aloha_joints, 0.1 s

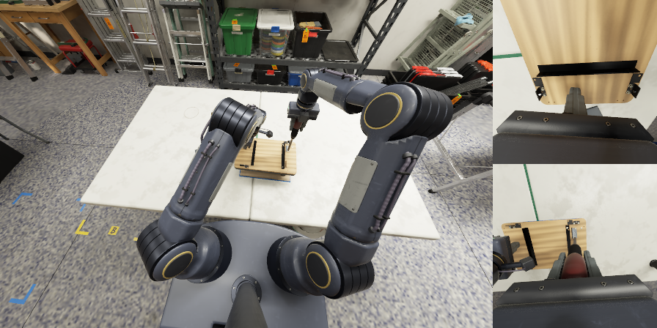R joints -13 43 -6 72 -17 68 16, 574 -163 267, 2 0 -100, -1 -100 0, 34. L joints -37 70 -34 71 2 53 99, 569 62 113, 4 20 -98, -98 18 0, 0. Torso joints 560. Base. Camera 43 6 798, 52 5 -85, 10 -100 0
[-0.643, 1.222, -0.593, 1.238, 0.031, 0.920, 1.731, 0.00, -0.232, 0.747, -0.109, 1.254, -0.304, 1.191, 0.273, 0.31, 0.560, 0.000, 0.000, 0.000]

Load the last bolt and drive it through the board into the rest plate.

[-0.643, 1.222, -0.593, 1.238, 0.031, 0.919, 1.731, 0.00, -0.233, 0.746, -0.109, 1.255, -0.304, 1.191, 0.273, 0.00, 0.560, 0.000, 0.000, 0.000]
